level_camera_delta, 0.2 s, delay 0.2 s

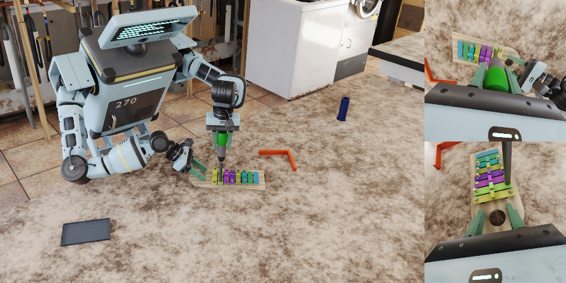R -11 888 1209, 77 63 -4, -5 0 -100, 48. L 53 737 1169, 0 100 -1, -100 0 2, 38. Base. Camera 915, 1 53 85, 100 -3 0

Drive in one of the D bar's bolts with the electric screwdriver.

R500505500500500501500 L500507499501500501490 B500500500
